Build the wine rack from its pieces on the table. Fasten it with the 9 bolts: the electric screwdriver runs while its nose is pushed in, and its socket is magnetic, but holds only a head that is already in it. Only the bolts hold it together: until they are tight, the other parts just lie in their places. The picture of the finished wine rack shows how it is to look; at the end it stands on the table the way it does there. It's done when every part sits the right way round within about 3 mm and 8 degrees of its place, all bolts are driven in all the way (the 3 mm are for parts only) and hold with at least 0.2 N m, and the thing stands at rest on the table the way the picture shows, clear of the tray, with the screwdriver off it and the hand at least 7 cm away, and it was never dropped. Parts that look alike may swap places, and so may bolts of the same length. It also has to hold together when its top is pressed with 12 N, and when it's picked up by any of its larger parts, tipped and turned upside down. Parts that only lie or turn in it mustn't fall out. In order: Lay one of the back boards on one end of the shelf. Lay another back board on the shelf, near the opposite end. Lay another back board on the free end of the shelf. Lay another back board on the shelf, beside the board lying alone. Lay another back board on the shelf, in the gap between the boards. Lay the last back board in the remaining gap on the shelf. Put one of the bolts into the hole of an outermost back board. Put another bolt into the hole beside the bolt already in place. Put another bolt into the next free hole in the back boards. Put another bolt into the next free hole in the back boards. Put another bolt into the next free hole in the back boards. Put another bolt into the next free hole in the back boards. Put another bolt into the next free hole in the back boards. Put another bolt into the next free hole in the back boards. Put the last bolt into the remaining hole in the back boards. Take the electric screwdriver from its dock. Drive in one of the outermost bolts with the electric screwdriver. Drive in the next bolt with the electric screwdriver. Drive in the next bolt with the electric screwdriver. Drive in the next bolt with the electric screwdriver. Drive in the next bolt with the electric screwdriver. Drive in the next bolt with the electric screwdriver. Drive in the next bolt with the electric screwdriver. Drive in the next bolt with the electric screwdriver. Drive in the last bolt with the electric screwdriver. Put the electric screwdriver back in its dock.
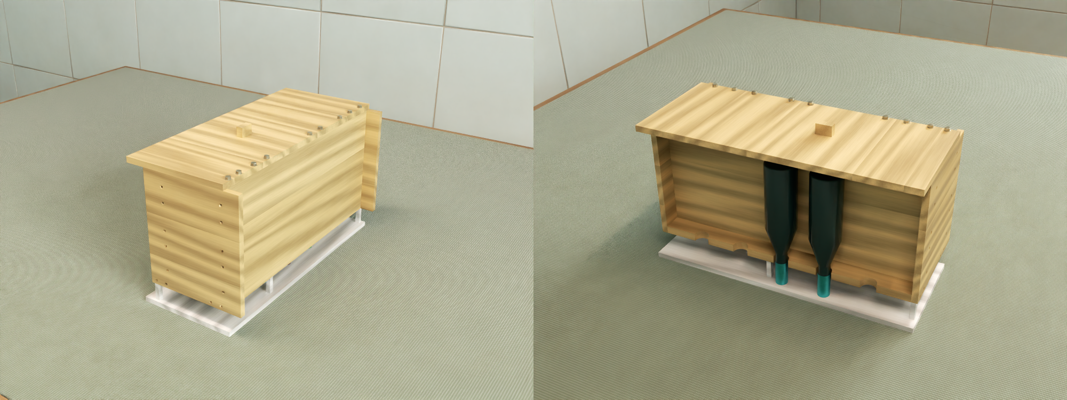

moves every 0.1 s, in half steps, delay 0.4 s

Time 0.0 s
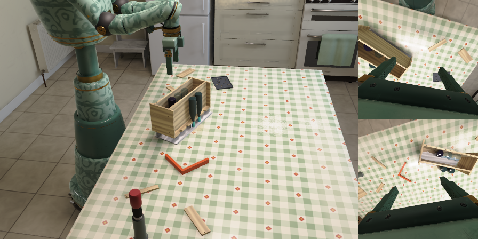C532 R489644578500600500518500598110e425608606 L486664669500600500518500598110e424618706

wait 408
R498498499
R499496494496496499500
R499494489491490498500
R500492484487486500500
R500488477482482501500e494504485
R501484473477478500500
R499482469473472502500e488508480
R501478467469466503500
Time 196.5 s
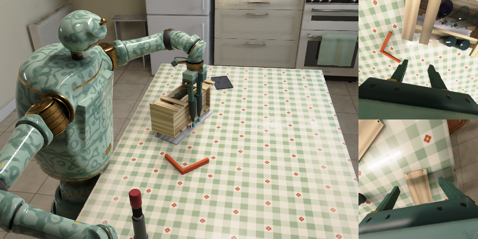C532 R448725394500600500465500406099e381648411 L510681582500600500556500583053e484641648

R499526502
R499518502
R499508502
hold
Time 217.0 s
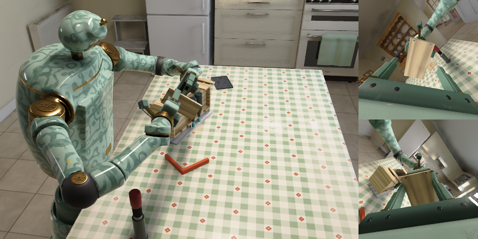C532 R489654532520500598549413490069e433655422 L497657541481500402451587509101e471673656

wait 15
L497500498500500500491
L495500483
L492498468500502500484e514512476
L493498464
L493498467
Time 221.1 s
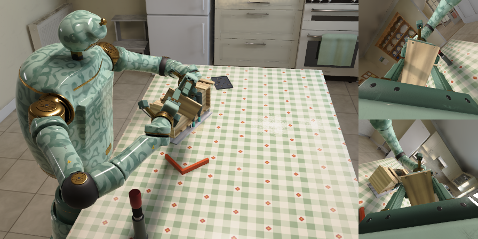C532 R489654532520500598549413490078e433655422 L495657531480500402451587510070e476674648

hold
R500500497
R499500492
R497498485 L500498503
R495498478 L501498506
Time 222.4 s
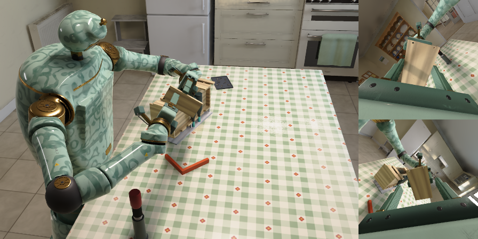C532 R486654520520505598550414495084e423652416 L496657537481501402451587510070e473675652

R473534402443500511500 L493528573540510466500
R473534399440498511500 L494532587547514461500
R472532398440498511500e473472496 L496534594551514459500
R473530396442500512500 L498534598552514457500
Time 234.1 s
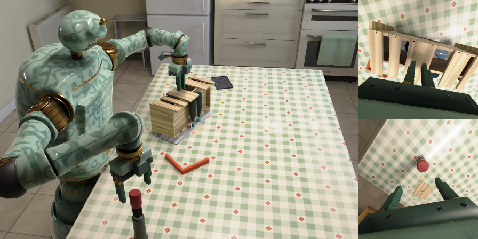C532 R463677442500600500566500575084e399634411 L495687614500600500556500583010e457647674

L538508543
L526518528
L511528512501500498500
L502528504
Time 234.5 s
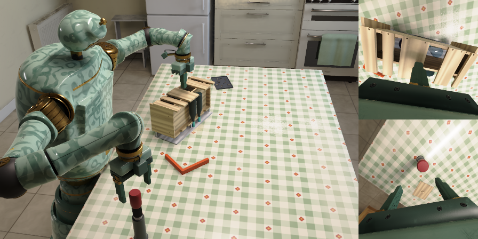C532 R463677442500600500566500575084e399634411 L500687620500600500556500583000e456647675

L499522502
L499512502
hold
L498498499
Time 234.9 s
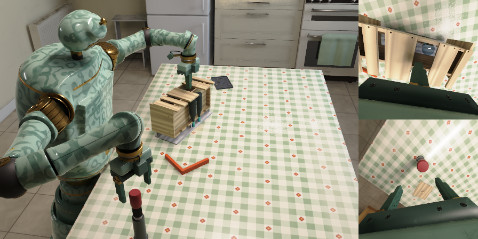C532 R463677442500600500566500575084e399634411 L504692624500600500556500583000e455649676

hold
hold
L500500500
hold
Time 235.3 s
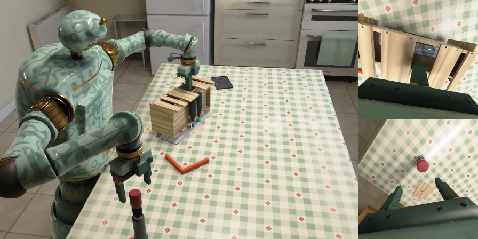C532 R463677442500600500566500575084e399634411 L504694624500600500556500583000e455649676

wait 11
L500498500500500500514
hold
L500498500500500500526
hold
L498500499500500500509
hold
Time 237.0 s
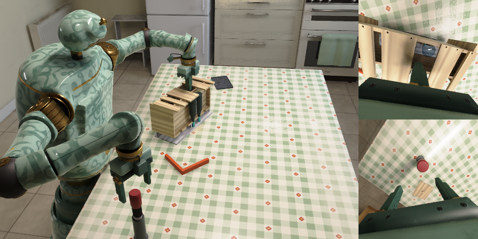C532 R463677442500600500566500575084e399634411 L504694624500600500556500583013e455649676

L500500500500500500509
hold
L499498502500500500509
hold
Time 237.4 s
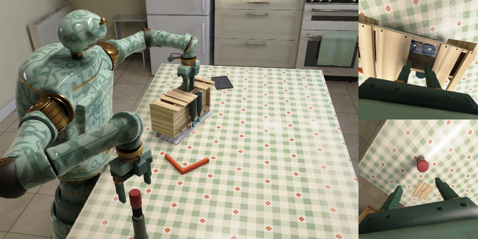C532 R463677442500600500566500575084e399634411 L504694623500600500556500583035e455649676

L498498499498500499509
hold
L499500502500500500508
hold
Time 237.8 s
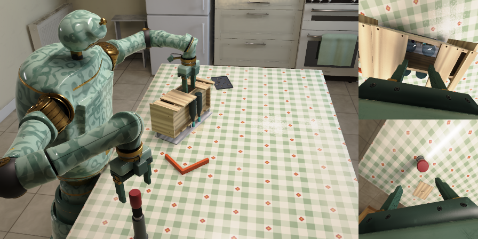C532 R464677442500600500566500575084e399634411 L504694624500600500556500583053e455649676

L500500500500500500507
hold
L500498500500500500505
hold
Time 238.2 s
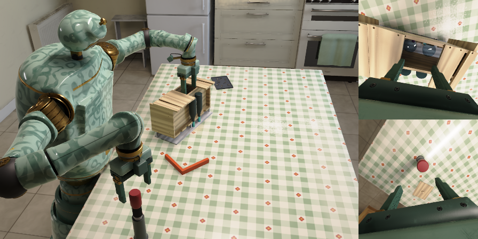C532 R463677442500600500566500575084e399634411 L504694624500600500556500583070e454649676

L499500502500500500504
hold
L498500499500500500504
L498498499
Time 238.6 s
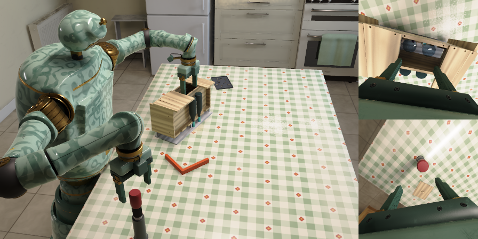C532 R464677442500600500566500575084e399634411 L504694624500600500556500583082e455649676

L500498500500502500504
hold
hold
hold
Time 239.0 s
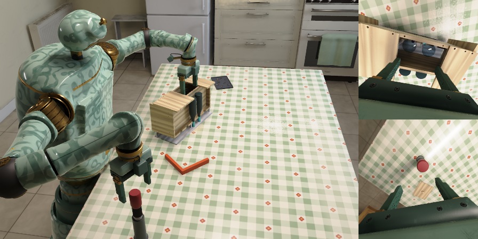C532 R463677442500600500566500575084e399634411 L504694623500600500556500583090e455649676

hold
hold
hold
hold
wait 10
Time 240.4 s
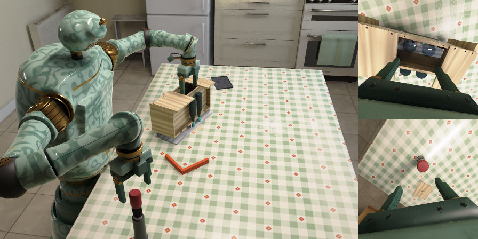C532 R463677442500600500566500575084e399634411 L504694623500600500557500582092e455649676

hold
hold
hold
hold
hold
hold
hold
hold
hold
hold
hold
hold
hold
hold
hold
hold
hold
hold
L500500500
hold
hold
hold
hold
hold
hold
hold
hold
L500500500500500500500
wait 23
R504500495500504500494 L500500500500500500492
R512502489500514500500e504492501
R522506479500528500486 L500498500
R532508467500542500500 L499496502
R540512460499554502484 L499494502
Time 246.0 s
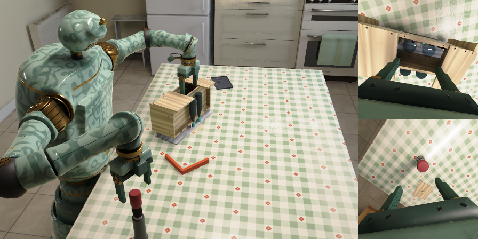C532 R464677442500600500567500574078e399634411 L504694623500600500557500582084e455649676

R546514455498562499500 L500488500
R547520453498568499489 L500482500
R545528457500568500500 L498476499
R541538461498568499500 L499472502
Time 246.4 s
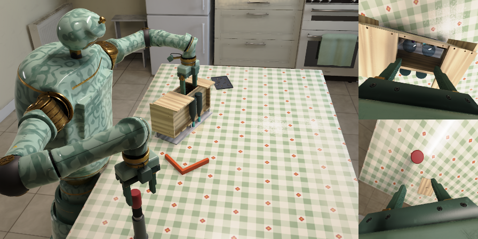C532 R470678435499600500586500552048e403632412 L504693624500600500557500582084e455648676

R536546465498568499500e523508503 L499464502
R532552469500568497500 L499460502
R528558471500570497500 L500462500
R527562473498570499500 L500472500
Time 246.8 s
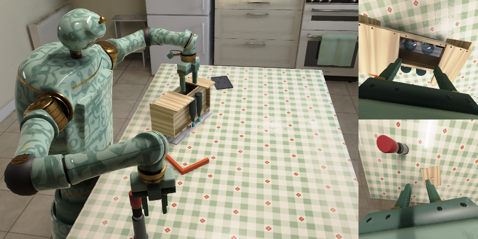C532 R480685426499600500600501503037e410634412 L504688624500600500557500582084e455647675

R526564474498568499500
R527564476498568499500
R527564473498568499500
R526564474500566497500 L498498499
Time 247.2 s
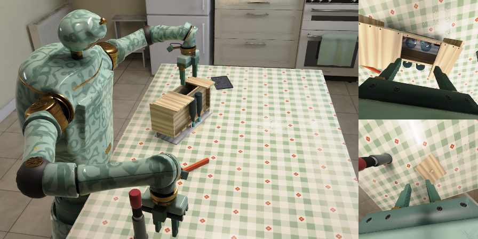C532 R486697419499600501588501453037e415637413 L504681624500600500557500582084e456645675

R523560477500562497500
R519550479498556499500
R517540482498546499500
R513532487498536499500
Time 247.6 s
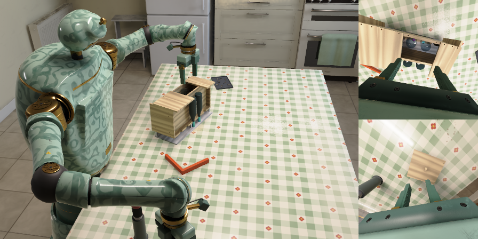C532 R492712414499600501554501416037e421643415 L504680624500600500557500582084e456645675

R510524490498526499500
R507516495500516497500
hold
R498500499500502500500
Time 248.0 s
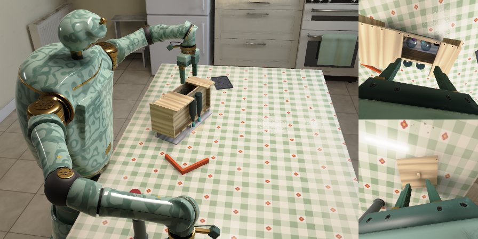C532 R496721410499600500521501402037e426648418 L504680624500600500557500582084e457645675

hold
R500498500
hold
hold
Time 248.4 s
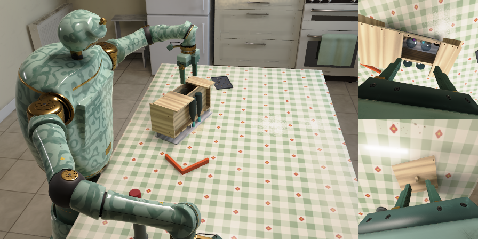C532 R497723409500600500514500401037e427650418 L504680624500600500557500582084e457645675

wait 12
R499504502500500500491
R500520503
R501534506500500500493
R499538507
R501536506
